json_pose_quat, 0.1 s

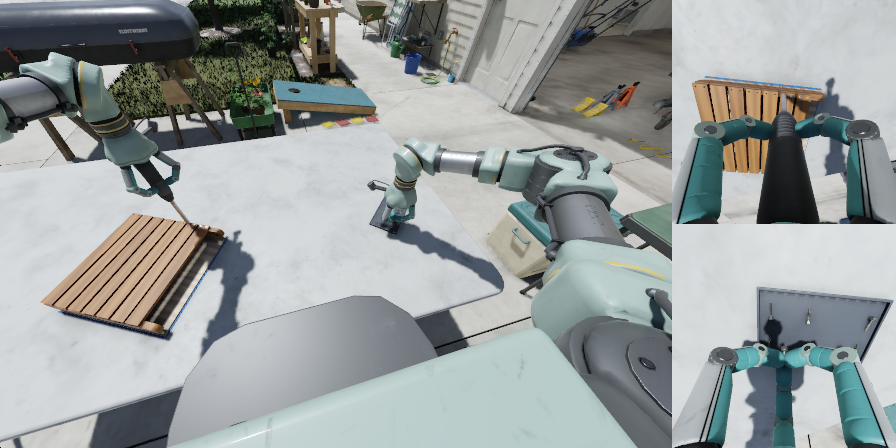R 517 -329 790, 0 0 -100, 38 -92 0, 0, tips 0 -8 132, 7 4 132, -7 4 132. L 648 305 965, -1 -1 -100, 17 -98 1, 27, tips 0 22 132, 16 -11 133, -21 -10 132. Base. Head -15 50. Camera 101 -20 1354, 61 -16 -77, -26 -97 0
{"right": {"position": [0.517, -0.329, 0.790], "rotation": [0.000, 0.981, 0.195, -0.002], "gripper": 0.000, "thumb": [0.000, -0.008, 0.132], "index": [0.007, 0.004, 0.132], "middle": [-0.007, 0.004, 0.132]}, "left": {"position": [0.648, 0.305, 0.965], "rotation": [0.003, 0.996, 0.087, -0.004], "gripper": 0.027, "thumb": [0.000, 0.022, 0.132], "index": [0.016, -0.011, 0.133], "middle": [-0.021, -0.010, 0.132]}, "base": [0.000, 0.000, 0.000], "head": [-0.262, 0.881]}

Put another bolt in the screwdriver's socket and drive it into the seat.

{"right": {"thumb": [0.000, -0.005, 0.130], "index": [0.004, 0.001, 0.129], "middle": [-0.003, 0.002, 0.129]}, "left": {"gripper": 0.013, "thumb": [0.000, 0.006, 0.121], "index": [-0.002, 0.001, 0.119], "middle": [-0.003, 0.002, 0.120]}, "head": [-0.260, 0.881]}
